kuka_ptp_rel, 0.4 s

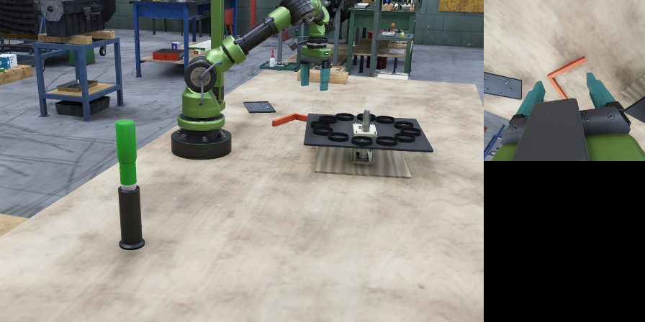R joints -19 54 71 84 -79 94 13, 236 418 126, 0 -1 -100, 79 -61 0, 84. Camera 563 -1418 504, -28 90 -33, 95 30 1

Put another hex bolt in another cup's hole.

PTP_REL {A1 -13.06, A2 2.58, A3 -0.64, A4 -4.40, A5 -2.47, A6 1.59, A7 -4.34}
